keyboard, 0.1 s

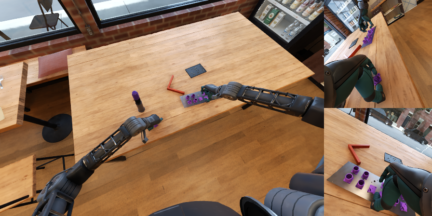R 284 660 379, -12 99 -9, -25 6 97, 20, tips 17 22 106, 17 71 107, 7 44 74, -10 40 66. L -44 706 192, 0 100 0, -76 0 -65, 19, tips 17 -23 106, 17 -70 107, 7 -44 74, -10 -40 66. Base. Head -15 66. Camera 702, 0 91 41, 100 0 0

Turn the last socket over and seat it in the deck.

L> f1 x9 thumb 0 -6 0 index 0 6 1
